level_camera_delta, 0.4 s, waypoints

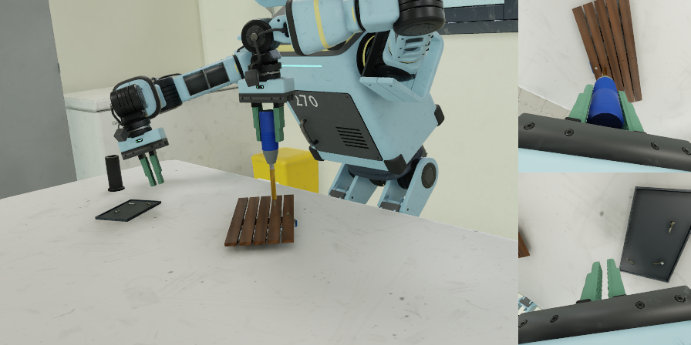R -289 382 1523, 24 96 -14, -97 25 7, 10. L 2 252 1318, 0 100 1, -85 -1 53, 36. Base. Camera 453, -2 24 97, 100 8 0

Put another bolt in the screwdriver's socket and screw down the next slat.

R471510514491417520501 L500499500500500500464 B500500500
